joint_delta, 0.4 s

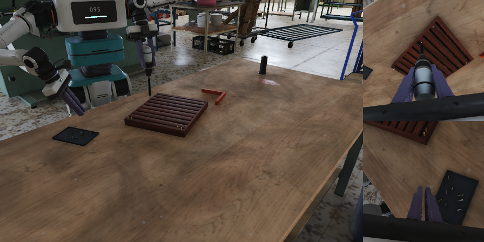R joints 53 52 -57 99 -91 78 -16, 464 -185 73, 1 44 -90, 81 -53 -25, 7. L joints 112 41 -103 126 -96 80 -94, 426 136 209, 34 0 -94, 0 100 0, 37. Torso joints 338. Base. Camera 1524 -322 559, -77 44 -47, 49 87 0

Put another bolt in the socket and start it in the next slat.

R568472438497378619678501 L498500499501498499501463 B500500500
